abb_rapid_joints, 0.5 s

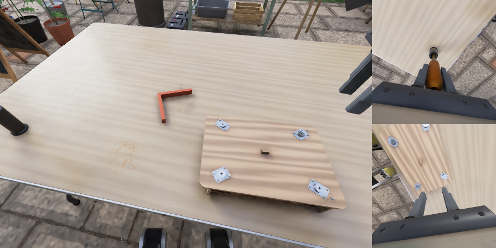R joints 94 72 -68 124 -74 111 -17, 331 -289 244, 1 0 -100, 95 -31 1, 40. L joints 105 71 -88 66 -92 107 -85, 436 538 233, 0 -1 -100, -98 -18 0, 30. Torso joints 336. Base. Head 0 52. Camera 115 0 442, 62 0 -79, 0 -100 0
T_ROB_R: MoveAbsJ [93.9,71.5,-67.5,123.6,-74.0,110.6,-17.0], vmax, fine, tool0;
T_ROB_R: g_MoveTo 40.3;
T_ROB_L: MoveAbsJ [104.5,70.9,-87.5,66.1,-91.5,106.8,-84.6], vmax, fine, tool0;
T_ROB_L: g_MoveTo 30.4;
Set_torso [336.1];
Set_base [0.0,0.0,0.0];
Set_head [0.0,52.0];

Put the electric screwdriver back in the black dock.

T_ROB_R: MoveAbsJ [93.3,72.0,-67.9,124.1,-74.6,109.8,-17.2], vmax, fine, tool0;
T_ROB_L: MoveAbsJ [97.5,73.5,-89.8,69.4,-89.9,97.6,-83.8], vmax, fine, tool0;
T_ROB_L: g_MoveTo 0.4;
Set_torso [340.8];
Set_base [-0.1,0.1,0.0];
Set_head [-0.1,52.0];
